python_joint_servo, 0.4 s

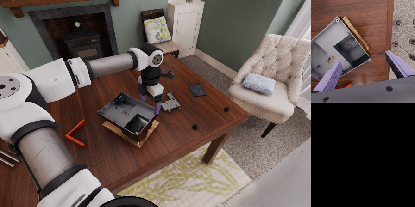R joints -25 107 89 109 73 89 0, 642 -223 263, -1 6 -100, -99 -12 1, 92. Torso joints 678. Base. Head -28 45. Camera 242 -38 712, 62 -33 -71, -47 -88 0
arm.servo_j([-0.444, 1.876, 1.558, 1.897, 1.272, 1.550, 0.006])
arm.gripper.move(0.092)
torso.move(0.678)
base.move(0.000, 0.000, 0.000)
head.move(-0.490, 0.787)

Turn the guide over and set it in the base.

arm.servo_j([-0.300, 1.856, 1.669, 1.709, 1.260, 1.517, -0.486])
torso.move(0.679)
head.move(-0.487, 0.787)
